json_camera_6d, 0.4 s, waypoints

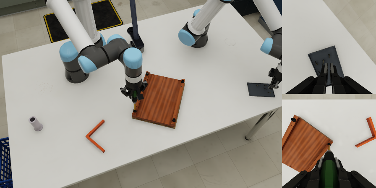R -33 2 1212, 0 53 85, -94 30 -19, 28. L 752 -48 1418, 0 55 83, -38 77 -51, 6. Camera 1228, 0 -55 -83
{"right": {"position": [-0.033, 0.002, 1.212], "rotation": [0.354, 0.793, -0.496, -0.935, 0.298, -0.191], "gripper": 0.028}, "left": {"position": [0.752, -0.048, 1.418], "rotation": [0.924, 0.319, -0.210, -0.382, 0.771, -0.510], "gripper": 0.006}}

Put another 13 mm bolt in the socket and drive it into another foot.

{"right": {"position": [-0.033, 0.004, 1.214], "rotation": [0.354, 0.793, -0.496, -0.935, 0.298, -0.191], "gripper": 0.000}, "left": {"position": [0.752, -0.048, 1.418], "rotation": [0.924, 0.319, -0.209, -0.382, 0.771, -0.510], "gripper": 0.008}}
